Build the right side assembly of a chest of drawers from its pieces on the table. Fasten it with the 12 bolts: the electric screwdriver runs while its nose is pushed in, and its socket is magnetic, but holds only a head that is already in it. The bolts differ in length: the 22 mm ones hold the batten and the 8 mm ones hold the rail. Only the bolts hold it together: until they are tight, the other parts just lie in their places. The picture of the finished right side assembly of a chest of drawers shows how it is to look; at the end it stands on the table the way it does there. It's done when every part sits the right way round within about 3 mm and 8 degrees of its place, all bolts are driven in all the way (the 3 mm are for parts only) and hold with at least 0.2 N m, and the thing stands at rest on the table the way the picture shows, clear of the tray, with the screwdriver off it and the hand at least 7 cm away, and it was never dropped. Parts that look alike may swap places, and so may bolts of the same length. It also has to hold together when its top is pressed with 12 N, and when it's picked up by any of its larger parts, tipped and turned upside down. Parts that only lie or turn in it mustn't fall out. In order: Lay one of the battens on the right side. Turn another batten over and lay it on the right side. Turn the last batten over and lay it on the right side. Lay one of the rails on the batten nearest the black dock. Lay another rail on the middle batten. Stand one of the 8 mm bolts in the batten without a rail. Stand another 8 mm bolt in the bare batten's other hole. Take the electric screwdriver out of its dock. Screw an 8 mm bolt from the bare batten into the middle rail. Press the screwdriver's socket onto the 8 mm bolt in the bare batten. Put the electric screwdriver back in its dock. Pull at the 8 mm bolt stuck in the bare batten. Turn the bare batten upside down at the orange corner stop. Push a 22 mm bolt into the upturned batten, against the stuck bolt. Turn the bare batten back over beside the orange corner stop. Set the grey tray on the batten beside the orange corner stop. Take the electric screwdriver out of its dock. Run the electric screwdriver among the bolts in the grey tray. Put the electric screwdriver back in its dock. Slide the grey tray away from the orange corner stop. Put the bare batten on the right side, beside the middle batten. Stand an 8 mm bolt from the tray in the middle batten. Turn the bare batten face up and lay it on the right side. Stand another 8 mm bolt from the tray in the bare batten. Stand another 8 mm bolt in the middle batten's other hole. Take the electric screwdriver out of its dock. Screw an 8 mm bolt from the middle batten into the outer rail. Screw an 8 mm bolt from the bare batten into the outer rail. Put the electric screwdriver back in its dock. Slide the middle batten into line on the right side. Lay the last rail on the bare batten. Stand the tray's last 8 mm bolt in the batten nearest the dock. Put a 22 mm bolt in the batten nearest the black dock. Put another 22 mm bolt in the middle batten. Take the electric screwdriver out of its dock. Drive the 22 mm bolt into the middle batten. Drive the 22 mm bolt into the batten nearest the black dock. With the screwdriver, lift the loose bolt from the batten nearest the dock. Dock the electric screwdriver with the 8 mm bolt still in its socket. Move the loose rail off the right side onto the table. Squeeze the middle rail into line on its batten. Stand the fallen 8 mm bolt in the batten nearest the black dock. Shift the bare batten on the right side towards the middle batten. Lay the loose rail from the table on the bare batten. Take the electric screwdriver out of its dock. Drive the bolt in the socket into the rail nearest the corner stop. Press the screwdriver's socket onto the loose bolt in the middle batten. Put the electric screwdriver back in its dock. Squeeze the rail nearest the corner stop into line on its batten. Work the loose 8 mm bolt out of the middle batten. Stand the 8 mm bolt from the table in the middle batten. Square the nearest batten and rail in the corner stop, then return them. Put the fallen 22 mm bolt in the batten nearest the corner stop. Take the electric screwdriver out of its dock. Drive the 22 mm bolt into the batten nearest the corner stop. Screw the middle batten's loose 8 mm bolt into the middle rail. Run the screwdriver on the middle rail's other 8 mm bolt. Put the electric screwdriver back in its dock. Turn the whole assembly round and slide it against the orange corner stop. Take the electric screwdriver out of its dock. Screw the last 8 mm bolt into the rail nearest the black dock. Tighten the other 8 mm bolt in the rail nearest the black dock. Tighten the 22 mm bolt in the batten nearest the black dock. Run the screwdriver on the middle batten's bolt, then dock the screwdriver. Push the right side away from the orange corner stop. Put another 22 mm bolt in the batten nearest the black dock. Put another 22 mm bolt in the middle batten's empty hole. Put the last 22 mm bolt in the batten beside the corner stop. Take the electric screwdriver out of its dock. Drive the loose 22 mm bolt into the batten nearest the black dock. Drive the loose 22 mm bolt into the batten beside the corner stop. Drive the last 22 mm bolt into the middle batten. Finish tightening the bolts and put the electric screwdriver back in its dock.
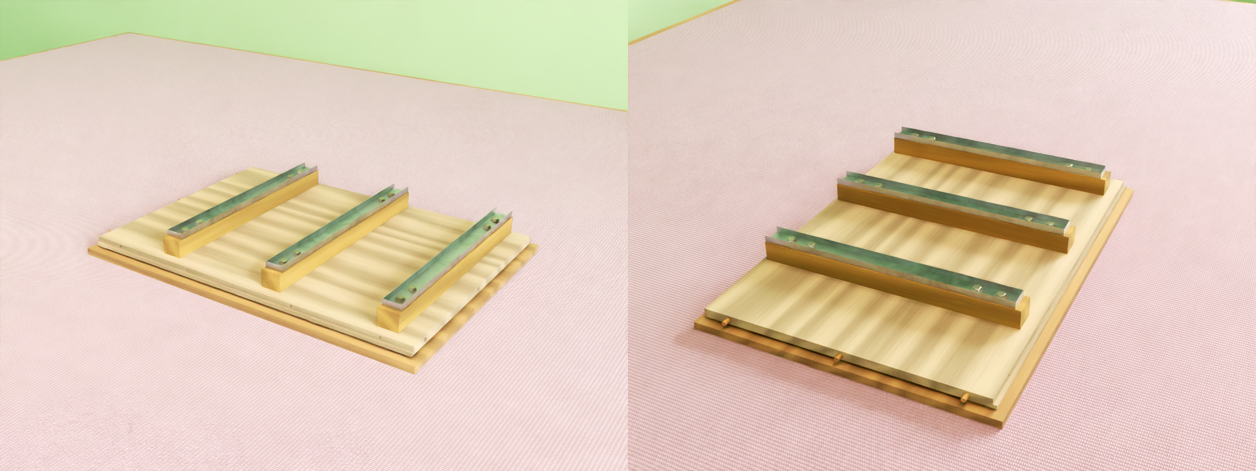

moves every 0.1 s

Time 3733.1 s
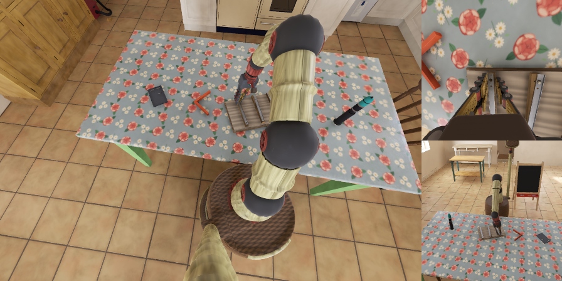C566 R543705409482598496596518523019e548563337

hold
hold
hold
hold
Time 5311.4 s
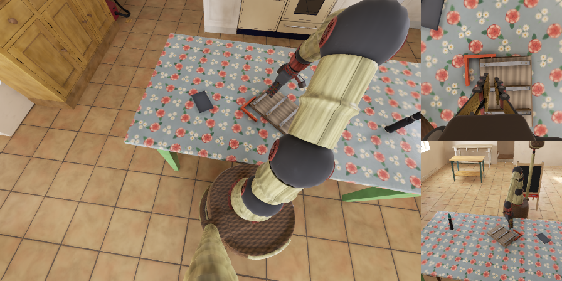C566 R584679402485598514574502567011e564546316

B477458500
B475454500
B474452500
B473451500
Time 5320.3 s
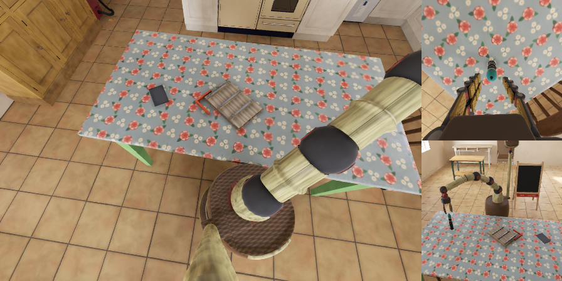C566 R692649377501600501574499568056e608565314

R499520498
R500525499
R500528499
R499529499
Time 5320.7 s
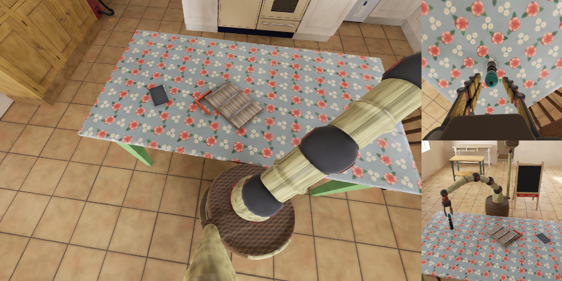C566 R692660377501600500574499568056e610568315

R499528498
R499528499
R499526499500500499490
R499523499
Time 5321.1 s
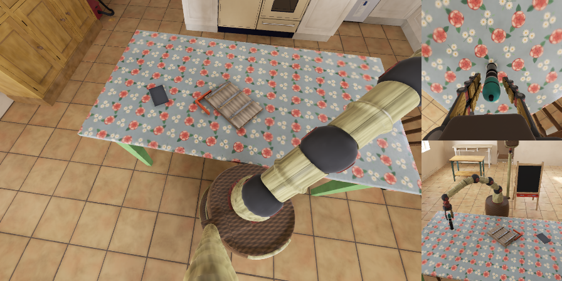C566 R692672377501600500574499568056e611572316

R499518499
R499514498
R500508499
R499504499
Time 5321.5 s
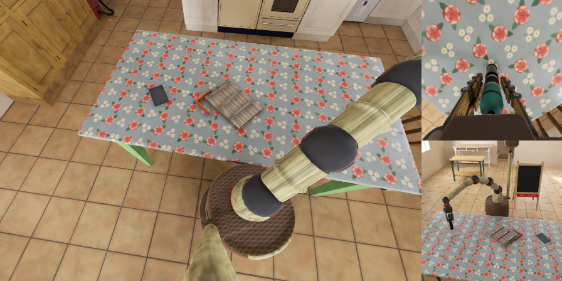C566 R692680377501600500574499568046e612574317

R499501499
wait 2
R499498499500500500460
R499498499500500500460
R499498499501500500460
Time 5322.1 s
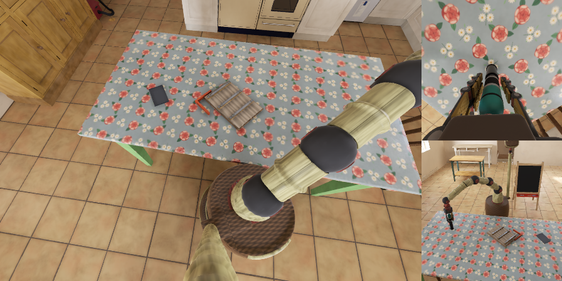C566 R692680377501600500574499568046e612574318

hold
R500497498500500500500
hold
hold
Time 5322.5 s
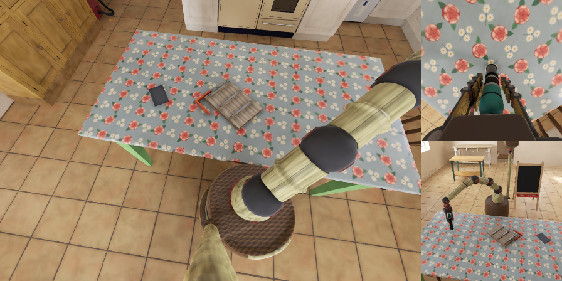C566 R692680377501600500574499568042e613574317

hold
R499498499500500500463
hold
hold
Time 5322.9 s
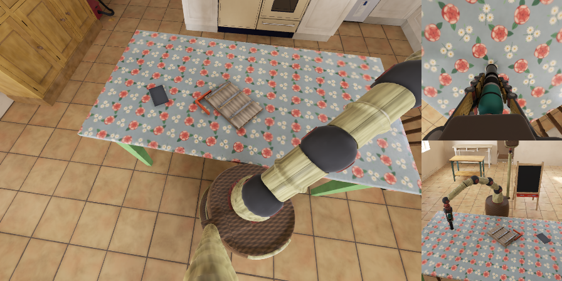C566 R692680377501600500574499568034e613574318

hold
hold
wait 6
R499496498
R499493498
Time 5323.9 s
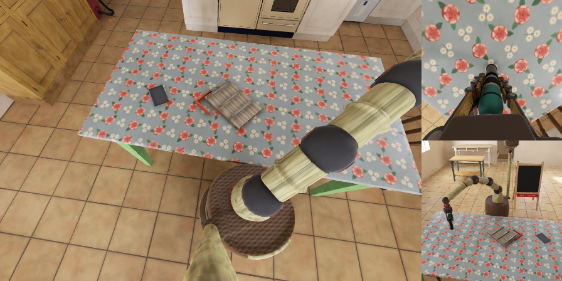C566 R692680377501600500574499568034e612574317

R498489498
R498483498
R499477499
R500472499
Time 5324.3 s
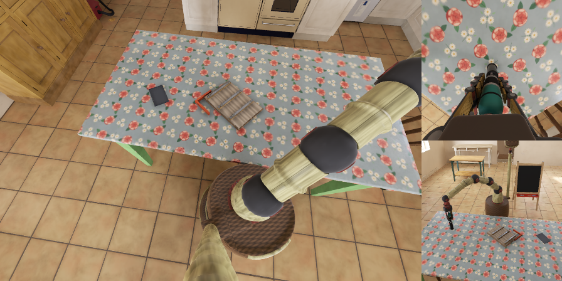C566 R692674377501600500574499568034e611572316

R500470500
R500468499
R500465498
R501463498
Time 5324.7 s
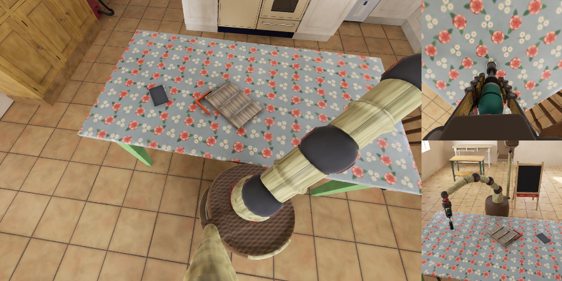C566 R692660377501600500574499568034e609568315

R499465498
R498469499
R498473499
R499480499
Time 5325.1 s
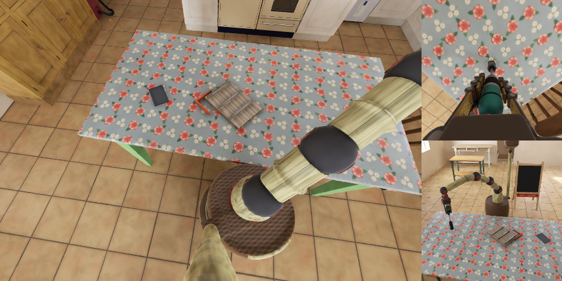C566 R692650377501600500574499568034e608565314

R500487499
R500492498
hold
hold
hold
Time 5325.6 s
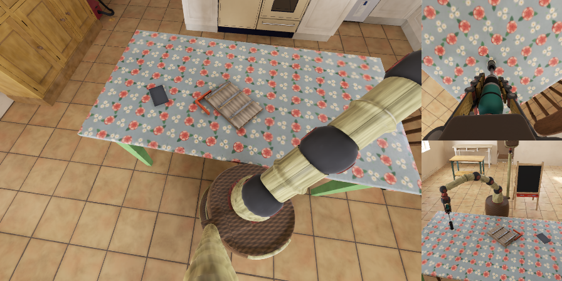C566 R692647377501600500574499568034e608564314

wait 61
R498497499
R493498499
R485499499
R475499499
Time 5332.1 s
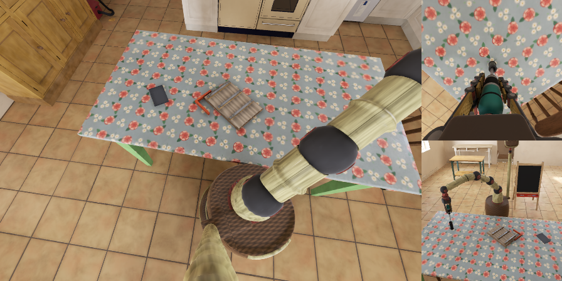C566 R690648377501600500574499568034e606563313

R467499500
R457501501
R451503501
R448504501
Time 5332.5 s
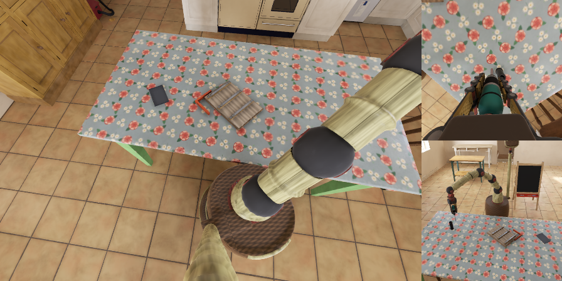C566 R673649378502600501574498568034e595553310

R447504501
R446504500
R445504499
R446503499
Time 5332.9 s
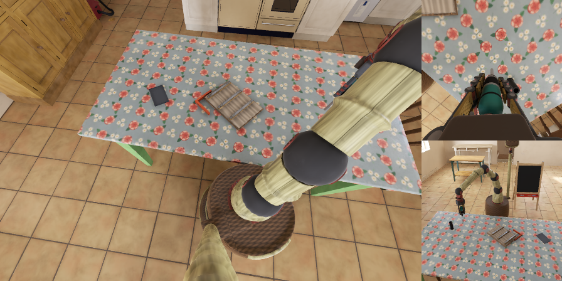C566 R650653378502600501574498568034e582545307

R447502499
R449502500
R449503501
R448503502
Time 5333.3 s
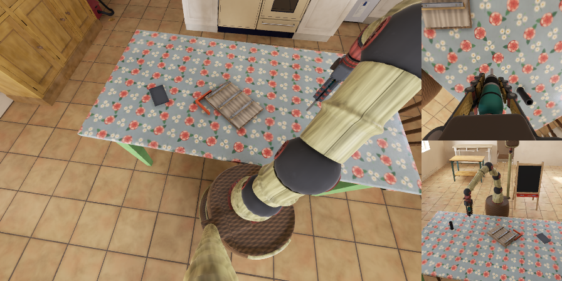C566 R628655379502600501574498568034e571540303

R446503502
R446503501
R447502500500500501500
R447502499
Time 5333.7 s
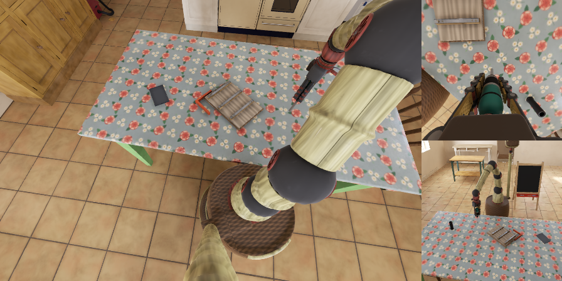C566 R606657380502600500574498568034e561536299

R448503500
R447504501
R447504502
R446503502
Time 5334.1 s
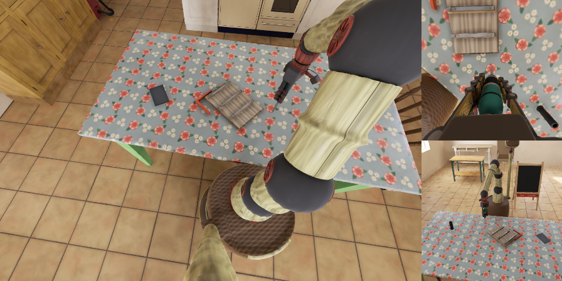C566 R584660381502600501574498568034e553535297

R446502501
R447502501
R447503500
R447505501
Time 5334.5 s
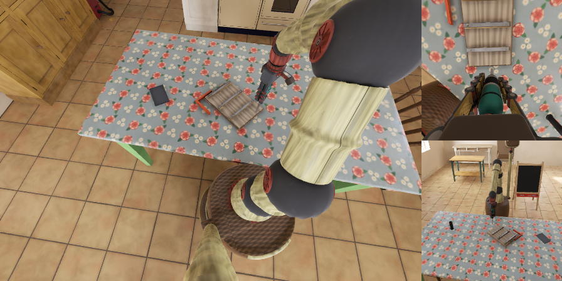C566 R561662381502600501574498568034e547534295

R448506502
R450506503499500502500
R454506503
R463506502
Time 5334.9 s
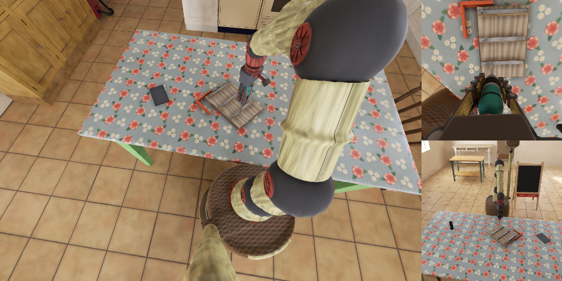C566 R540666382501600500574500568034e541535298

R472505501
R484504500
R493503499
R498501499
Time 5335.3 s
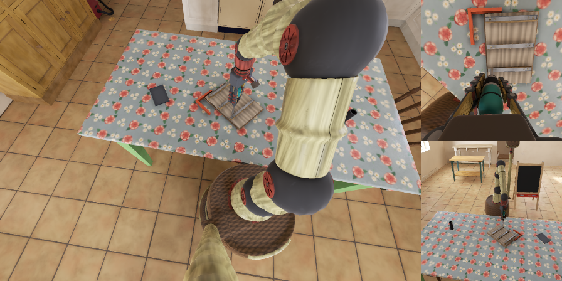C566 R532669383500600500574500568034e539536300

R500499500
R501499500
hold
hold
